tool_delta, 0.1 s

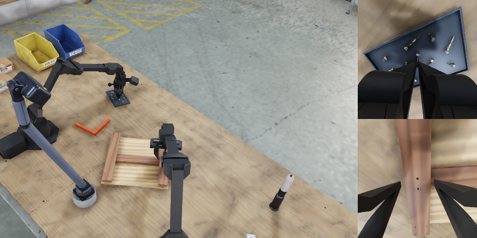R 63 1289 1078, 1 100 -1, -100 1 2, 56. L -219 1323 1550, 0 100 0, -5 0 100, 2. Camera 1339, 7 69 72, 99 -10 0

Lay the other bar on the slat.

R500497481501500499501 L500500500500500500498
